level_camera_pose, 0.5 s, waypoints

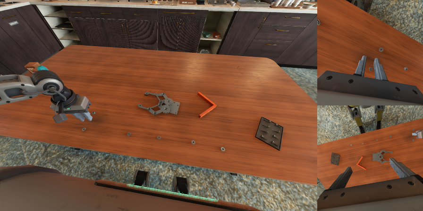R 92 14 212, -1 100 -1, -99 -1 14, 110. L -334 419 253, 0 100 0, -100 0 -8, 23. Base. Head 8 52. Camera 1253, 0 79 61, 100 0 0
R523504303499600499401499514110 L416605313500600500400500492023 B500500500 E500500

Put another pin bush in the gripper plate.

R523504303500600500401500514110 L407611307500600500401500488023 E500499
